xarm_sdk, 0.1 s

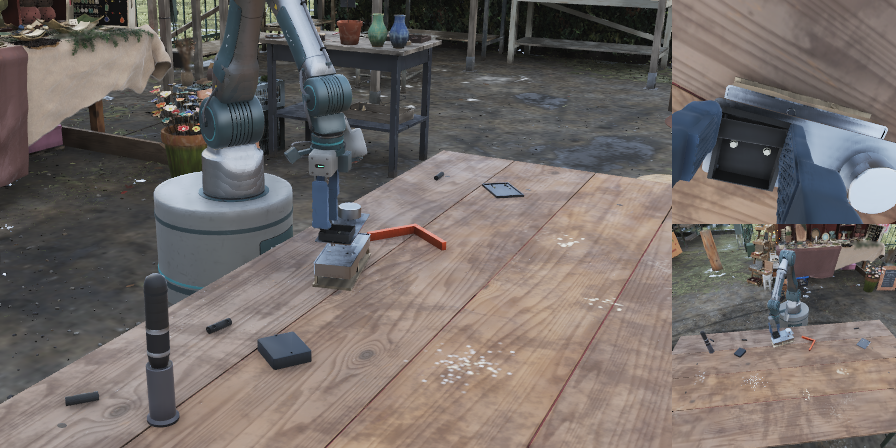R 411 -194 134, -1 5 -100, -25 97 5, 47. Base. Camera 1201 -1588 703, -46 82 -34, 87 49 1
arm.set_servo_cartesian([411.0, -194.0, 134.3, 177.2, 0.4, -165.7])
arm.set_gripper_position(441)
base.move(0.0, 0.0, 0.0)

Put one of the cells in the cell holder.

arm.set_servo_cartesian([410.5, -193.0, 135.0, 176.2, 0.3, -165.7])
arm.set_gripper_position(371)
